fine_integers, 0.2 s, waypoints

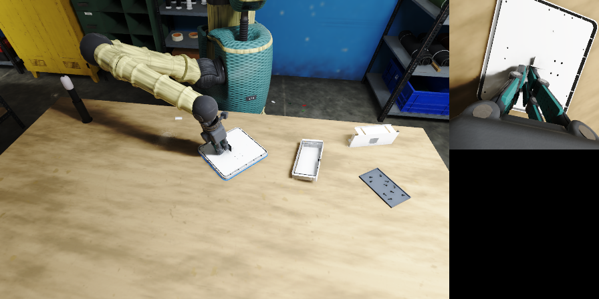R 563 -287 41, -8 26 -96, 95 31 0, 7. Base. Camera 1205 -485 750, -65 21 -73, 32 95 -1
56260,-28714,4082,-17124,-23534,-2390,743,0,0,0

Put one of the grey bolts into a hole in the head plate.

56519,-29272,5029,-17125,-23533,-2394,872,2,0,2
